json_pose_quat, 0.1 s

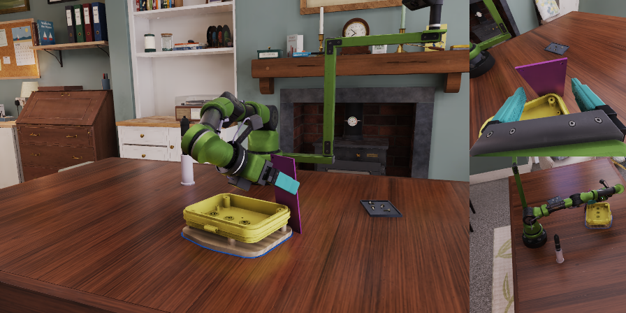R 443 176 121, -74 44 -50, 51 86 0, 90. Camera 1210 401 343, -90 -38 -20, -38 92 -2
{"arm": {"position": [0.443, 0.176, 0.121], "rotation": [0.483, -0.230, -0.834, -0.133], "gripper": 0.090}}

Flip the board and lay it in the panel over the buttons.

{"arm": {"rotation": [0.482, -0.229, -0.835, -0.134]}}
